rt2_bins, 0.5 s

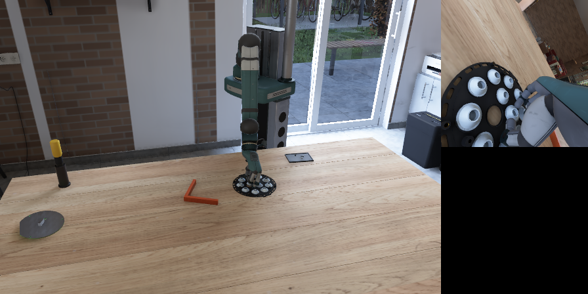R 500 471 6, 24 -10 -97, 41 91 0, 13, tips 17 28 107, 17 67 107, 7 45 63. Base. Camera 1405 1344 803, -58 -68 -45, -75 66 -1

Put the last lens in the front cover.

0 127 128 127 128 128 128 255 128 128 128 128 128 128 128 128 128 128 128 128
